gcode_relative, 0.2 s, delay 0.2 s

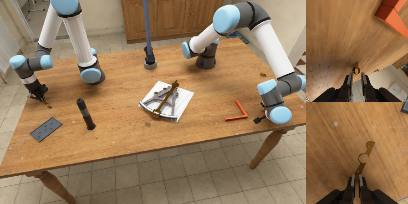R 232 -742 793, 0 0 -100, 87 -48 0, 7. L 622 561 811, -61 46 -65, -79 -42 45, 20. Camera 1204 -166 1625, -69 10 -72, 17 98 -3

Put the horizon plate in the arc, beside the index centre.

T1 G91 G1 X2.4 Y5.9 Z9.2 A0.0 B0.0 C0.7 S0.0
